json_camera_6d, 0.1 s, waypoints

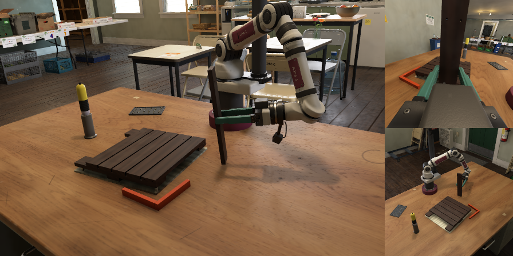R 82 -32 966, -96 7 26, 22 -39 90, 47. Camera 506, -7 -92 -38
{"arm": {"position": [0.082, -0.032, 0.966], "rotation": [-0.160, -0.919, -0.361, 0.216, -0.389, 0.896], "gripper": 0.047}}

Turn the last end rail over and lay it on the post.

{"arm": {"position": [0.066, -0.039, 0.959], "rotation": [-0.298, -0.904, -0.308, 0.291, -0.393, 0.873], "gripper": 0.037}}
